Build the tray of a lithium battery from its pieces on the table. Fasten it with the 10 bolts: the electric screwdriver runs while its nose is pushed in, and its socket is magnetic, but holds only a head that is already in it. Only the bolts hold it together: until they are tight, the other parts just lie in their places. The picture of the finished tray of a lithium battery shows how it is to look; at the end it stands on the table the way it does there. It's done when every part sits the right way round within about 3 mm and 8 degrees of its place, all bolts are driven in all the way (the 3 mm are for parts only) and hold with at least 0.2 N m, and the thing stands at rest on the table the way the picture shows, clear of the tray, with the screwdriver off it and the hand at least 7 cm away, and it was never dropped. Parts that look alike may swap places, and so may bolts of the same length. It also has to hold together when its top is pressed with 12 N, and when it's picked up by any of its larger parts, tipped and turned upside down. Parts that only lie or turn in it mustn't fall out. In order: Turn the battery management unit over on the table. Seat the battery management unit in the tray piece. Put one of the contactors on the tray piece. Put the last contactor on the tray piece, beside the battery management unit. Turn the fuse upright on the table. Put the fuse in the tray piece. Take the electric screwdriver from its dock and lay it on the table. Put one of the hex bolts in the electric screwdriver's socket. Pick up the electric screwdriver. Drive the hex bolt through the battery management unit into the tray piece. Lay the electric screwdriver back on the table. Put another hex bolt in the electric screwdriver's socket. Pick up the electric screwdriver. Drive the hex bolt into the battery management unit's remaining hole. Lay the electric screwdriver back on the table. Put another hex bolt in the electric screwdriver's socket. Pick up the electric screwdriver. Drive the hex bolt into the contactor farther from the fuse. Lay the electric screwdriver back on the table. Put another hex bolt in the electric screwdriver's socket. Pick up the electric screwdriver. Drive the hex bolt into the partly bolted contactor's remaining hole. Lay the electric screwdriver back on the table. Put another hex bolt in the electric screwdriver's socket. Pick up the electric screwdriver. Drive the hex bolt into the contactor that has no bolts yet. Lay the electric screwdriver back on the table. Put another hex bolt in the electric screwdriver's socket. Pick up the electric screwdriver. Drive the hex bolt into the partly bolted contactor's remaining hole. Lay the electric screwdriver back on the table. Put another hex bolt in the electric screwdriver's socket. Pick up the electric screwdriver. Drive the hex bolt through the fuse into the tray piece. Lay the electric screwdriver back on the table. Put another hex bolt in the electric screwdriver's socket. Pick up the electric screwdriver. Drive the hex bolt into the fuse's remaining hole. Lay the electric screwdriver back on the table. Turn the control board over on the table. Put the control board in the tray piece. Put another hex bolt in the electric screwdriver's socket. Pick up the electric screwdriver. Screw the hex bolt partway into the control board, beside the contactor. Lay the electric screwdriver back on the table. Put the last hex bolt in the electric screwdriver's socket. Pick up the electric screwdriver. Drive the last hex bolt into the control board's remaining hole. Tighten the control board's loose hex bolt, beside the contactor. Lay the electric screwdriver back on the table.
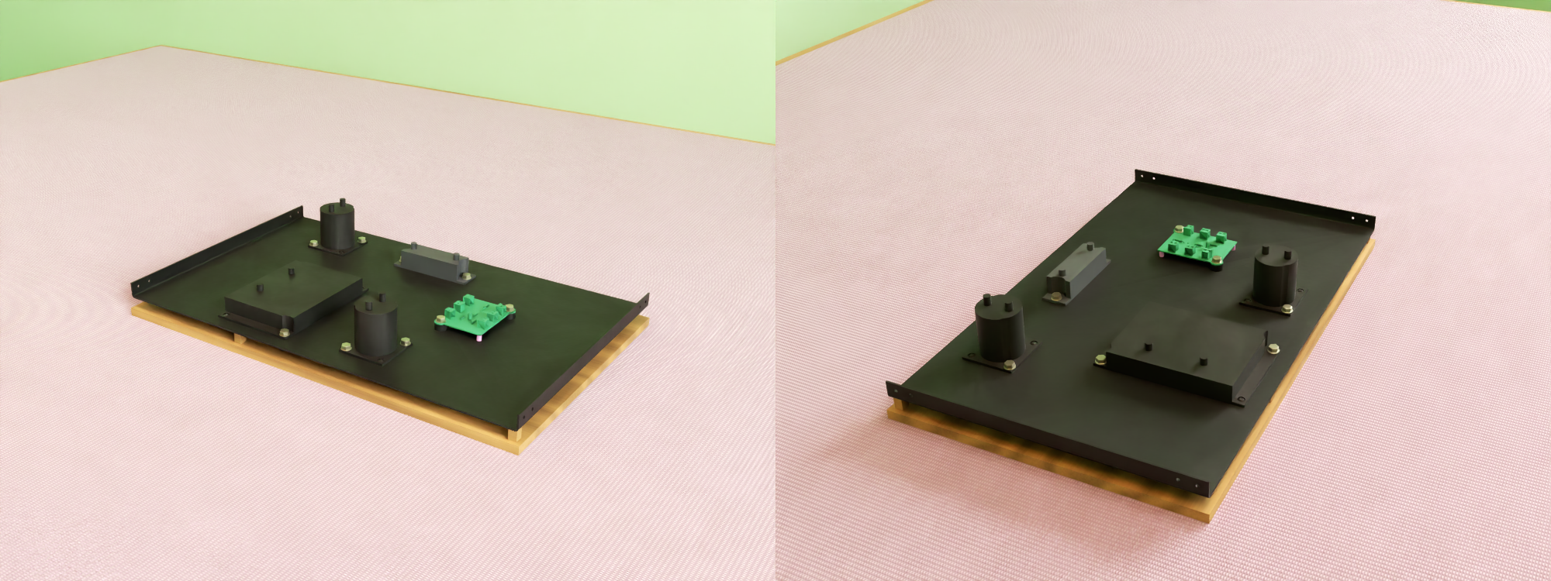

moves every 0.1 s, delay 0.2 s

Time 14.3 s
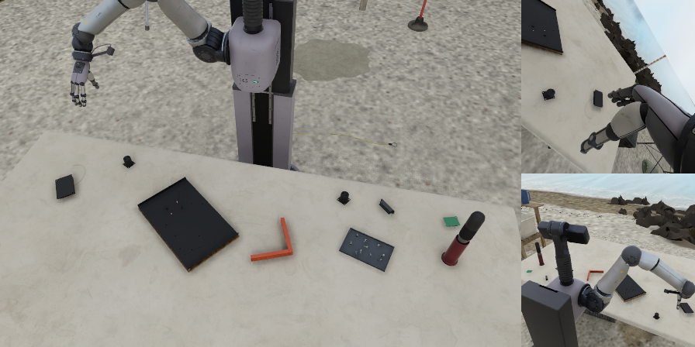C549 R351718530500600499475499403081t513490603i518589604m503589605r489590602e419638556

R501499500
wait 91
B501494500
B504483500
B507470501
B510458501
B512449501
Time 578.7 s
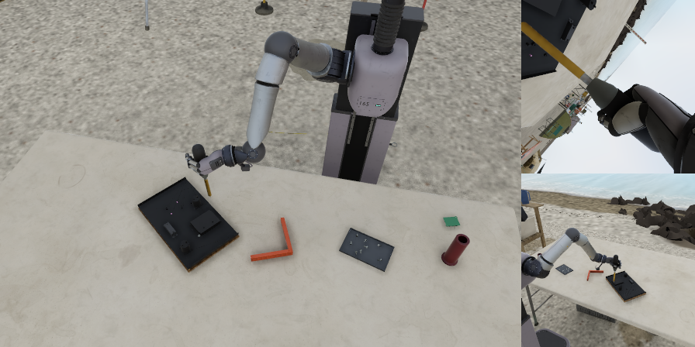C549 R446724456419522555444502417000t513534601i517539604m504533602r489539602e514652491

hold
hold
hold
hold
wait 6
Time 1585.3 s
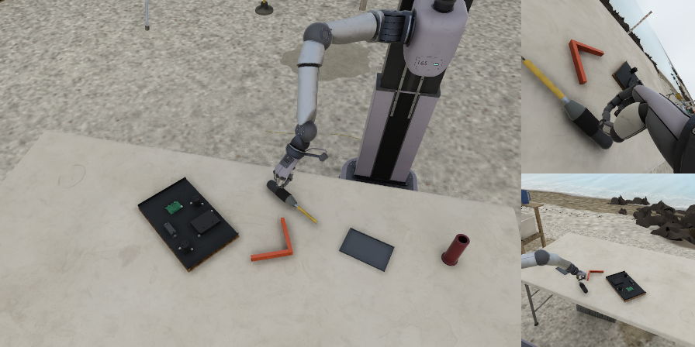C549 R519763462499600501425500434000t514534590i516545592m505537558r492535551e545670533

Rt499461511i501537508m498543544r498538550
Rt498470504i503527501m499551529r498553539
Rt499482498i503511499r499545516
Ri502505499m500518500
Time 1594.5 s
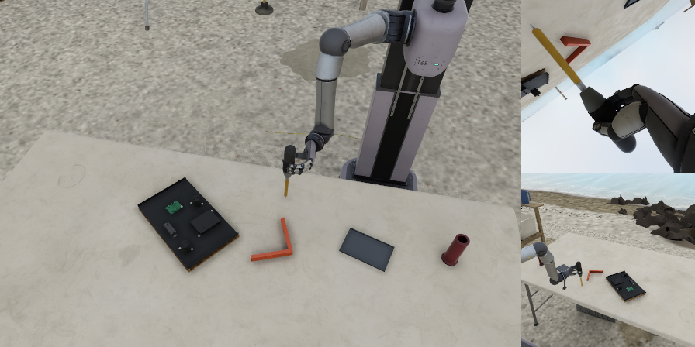C549 R520738462407493464536503407027t512519604i517559605m504558606r490559602e556666518

R505501497503501503500t500535485
R505501497
R504502497502501502500
R503503498
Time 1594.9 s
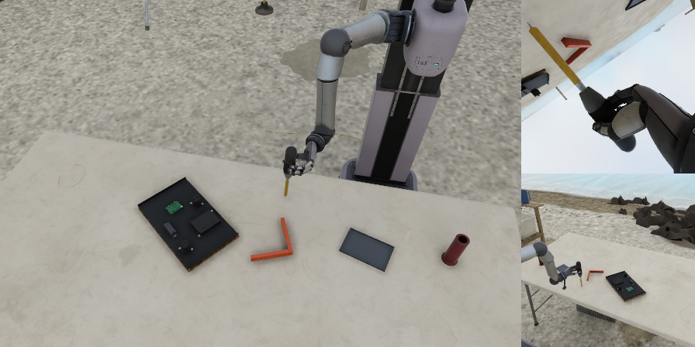C549 R521738462407492464535506407027t512519604i518559605m505558606r490559602e557666517

R503504499501500501500
R502504500
R502504500t501535485
R502504501
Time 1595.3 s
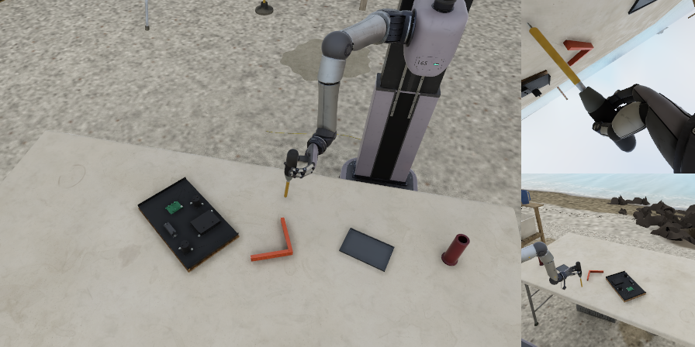C549 R522740461407491464535508407027t512519604i518559605m505558606r490559602e558668516

R501498501
hold
hold
hold
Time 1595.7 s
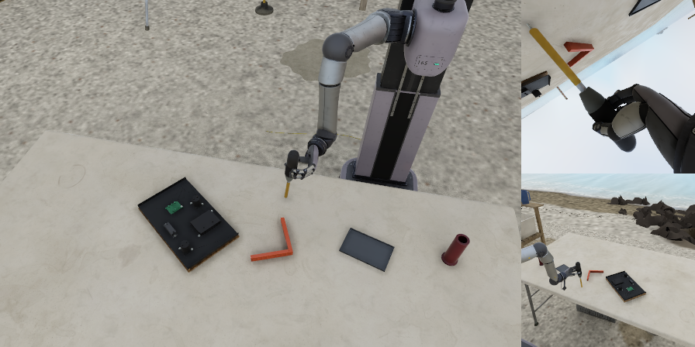C549 R522740461407491464535508407027t512519604i518559605m505558606r490560602e558668516

hold
Rt502535485
hold
hold
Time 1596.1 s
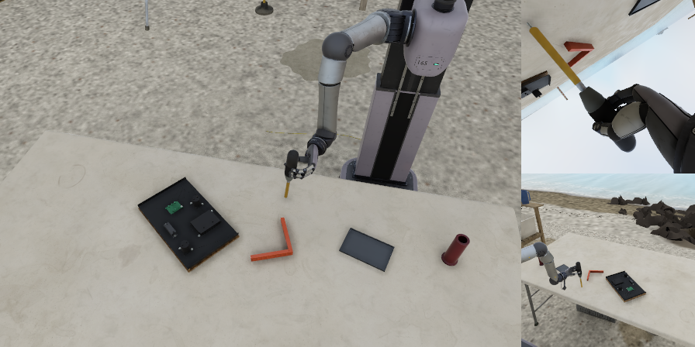C549 R522740461407491464535508407027t512519604i518559605m505558606r490559602e558668516

hold
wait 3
Rm499480491
hold
Rt502535485
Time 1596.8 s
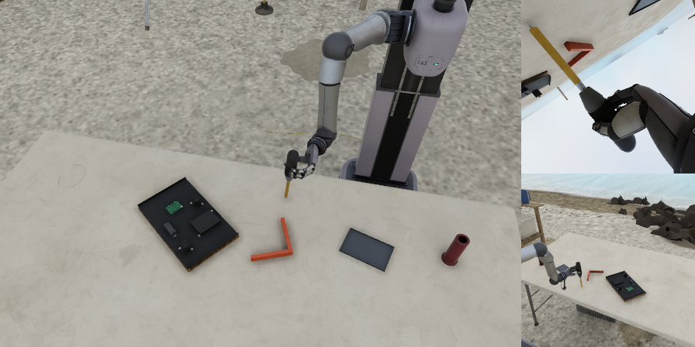C549 R522740461407491464535508407027t512519604i518559605m505558606r490559602e558668516

hold
Rt502532488i500488497m502485494
Rt500515496i500494499m502492497r500498500
Rt499500500i500501500m500501500r500501500
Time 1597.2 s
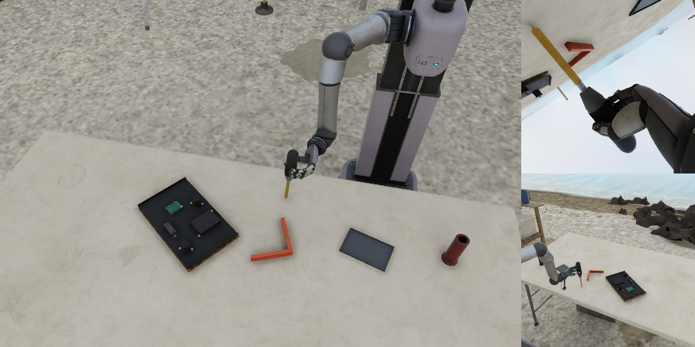C549 R522740461407491464535509407026t512519604i517559605m501557606r490559602e558668516

Rt499498500i500502500m499502500r500502500
Rt499498500i500503500m499503500r500504500
R501499501t499498500
hold
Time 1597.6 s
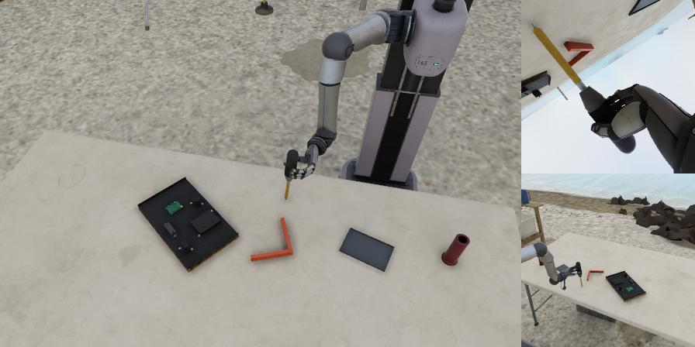C549 R522740461407491464535508407032t513516604i517562605m501560606r489561602e558668516

R496500499500500497500m501502500r501500500
R489499495501500492500t501500500i500498500m501501499r500499500
R483498492501500487500t500501500
R481498490501500485500m501500499
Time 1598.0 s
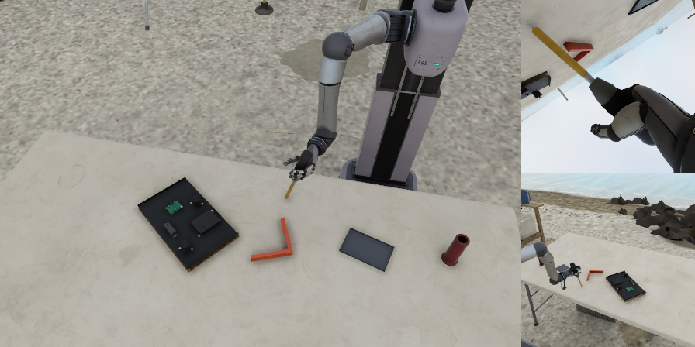C549 R521740460407494464535507407035t512515604i517563605m502562606r490563602e557668516

R486499492500499488500t500501500m501500500
R493499495500500493500
Rt501501500i500501500
Rt501500500i500500501m501499500r500498500
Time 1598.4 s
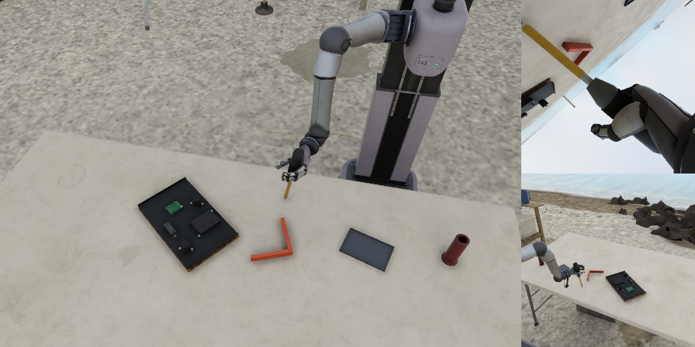C549 R515741457407508464536503407033t512516604i517561605m503562605r489562602e555665519

R501499500i500496500m500495500r500495500
Ri500496500m500495500r500495500
Ri500495500m500495500r500495500
Ri500496500m500495500r500495500
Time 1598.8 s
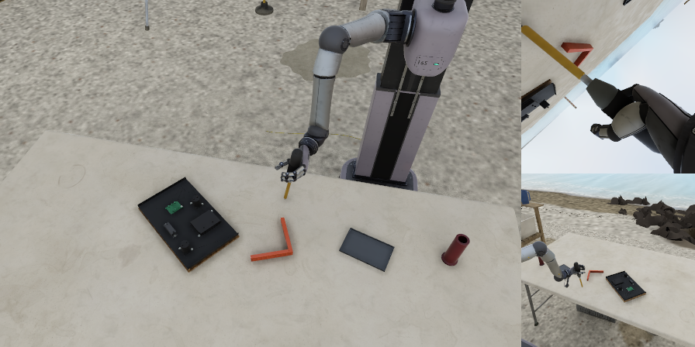C549 R515741457407509464536503407031t513515604i517558605m503559605r489558602e555665519

Ri500495500m500495500r500495500
Ri500495500m500495500r500495500
Ri500495500m500495500r500495500
Ri500495500m500495500r500495500
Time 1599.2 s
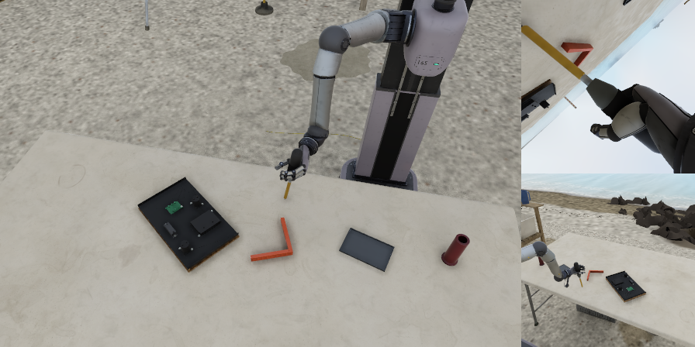C549 R515741457407509464536503407025t513515604i517553605m503553605r489552602e555665519

Ri500495500m500495500r500494500
Ri500495500m500495500r500494500
Ri500495500m500495500r500495500
Ri500494500m500495500
